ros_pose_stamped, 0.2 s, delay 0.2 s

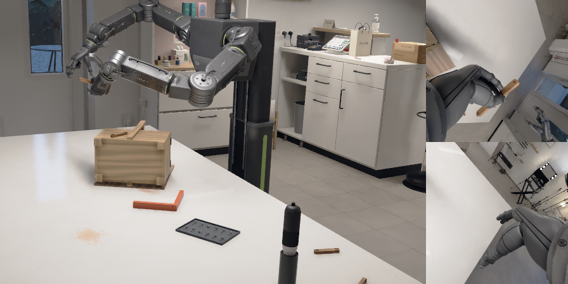R 519 -381 271, 0 0 -100, 99 17 0, 81, tips 13 -11 103, 20 89 104, 5 89 105, -8 34 56, -18 33 51. L 584 4 299, -5 -100 -1, -31 0 95, 8, tips 13 -29 105, 20 -49 105, 6 -49 105, -9 -36 47, -18 -35 43. Base. Camera 1152 1934 622, -47 -84 -26, -88 48 4
right_pose: {position: {x: 0.5193, y: -0.3814, z: 0.2711}, orientation: {x: -0.644, y: -0.765, z: -0.002, w: 0.001}}
right_gripper: {position: 0.0806}
right_thumb: {thumb_x: 0.0127, thumb_y: -0.0106, thumb_z: 0.1032}
right_index: {index_x: 0.0199, index_y: 0.0889, index_z: 0.1043}
right_middle: {middle_x: 0.0053, middle_y: 0.0895, middle_z: 0.1053}
right_ring: {ring_x: -0.0084, ring_y: 0.0341, ring_z: 0.0556}
right_little: {little_x: -0.0182, little_y: 0.0327, little_z: 0.0506}
left_pose: {position: {x: 0.5841, y: 0.0040, z: 0.2988}, orientation: {x: 0.701, y: -0.127, z: 0.093, w: 0.696}}
left_gripper: {position: 0.0079}
left_thumb: {thumb_x: 0.0129, thumb_y: -0.0286, thumb_z: 0.1047}
left_index: {index_x: 0.0199, index_y: -0.0492, index_z: 0.1049}
left_middle: {middle_x: 0.0055, middle_y: -0.0489, middle_z: 0.1054}
left_ring: {ring_x: -0.0086, ring_y: -0.0363, ring_z: 0.0471}
left_little: {little_x: -0.0184, little_y: -0.0354, little_z: 0.0428}
base: {forward: 0.0000, left: 0.0000, turn_left: 0.000}

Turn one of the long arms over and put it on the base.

right_pose: {position: {x: 0.5193, y: -0.3814, z: 0.2711}, orientation: {x: -0.645, y: -0.765, z: -0.002, w: 0.001}}
right_thumb: {thumb_x: 0.0125, thumb_y: -0.0103, thumb_z: 0.1033}
right_index: {index_x: 0.0199, index_y: 0.0890, index_z: 0.1043}
right_ring: {ring_x: -0.0084, ring_y: 0.0333, ring_z: 0.0564}
right_little: {little_x: -0.0181, little_y: 0.0327, little_z: 0.0505}
left_pose: {position: {x: 0.5872, y: 0.0068, z: 0.3043}, orientation: {x: 0.703, y: -0.095, z: 0.092, w: 0.699}}
left_gripper: {position: 0.0000}
left_thumb: {thumb_x: 0.0139, thumb_y: -0.0416, thumb_z: 0.1006}
left_index: {index_x: 0.0190, index_y: -0.0443, index_z: 0.1034}
left_middle: {middle_x: 0.0046, middle_y: -0.0430, middle_z: 0.1025}
left_ring: {ring_x: -0.0087, ring_y: -0.0365, ring_z: 0.0470}
left_little: {little_x: -0.0179, little_y: -0.0345, little_z: 0.0434}
base: {forward: -0.0001, left: 0.0000, turn_left: 0.000}
